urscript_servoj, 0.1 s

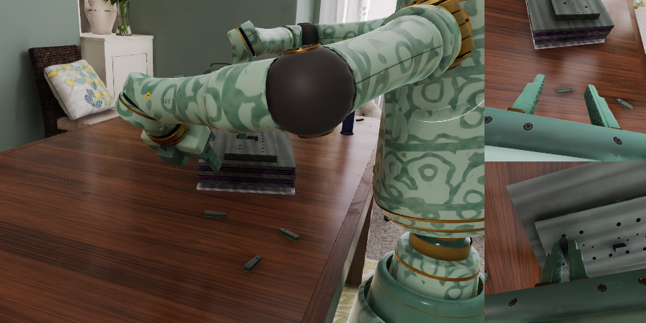R joints 95 8 -88 92 119 -111 100, 466 25 124, 0 0 -100, 33 -94 0, 10. L joints 73 73 -74 100 151 -77 -61, 456 272 127, -4 -75 -66, -100 7 -1, 60. Torso joints 250. Base. Camera 97 986 391, 34 -89 -31, -93 -37 4
servoj([1.6512, 0.1438, -1.5411, 1.5981, 2.0773, -1.9359, 1.7418]) # right
rq_move(231) # right
servoj([1.2715, 1.2733, -1.2914, 1.7509, 2.6322, -1.3501, -1.0590]) # left
rq_move(117) # left
set_torso([0.250])
set_base([0.000, 0.000, 0.0000])

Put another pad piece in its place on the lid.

servoj([1.6347, 0.1432, -1.5463, 1.5964, 2.0550, -1.9251, 1.7378]) # right
rq_move(255) # right
servoj([1.2958, 1.3261, -1.3056, 1.6901, 2.5906, -1.4648, -1.0684]) # left
set_torso([0.251])
set_base([0.000, 0.000, 0.0001])
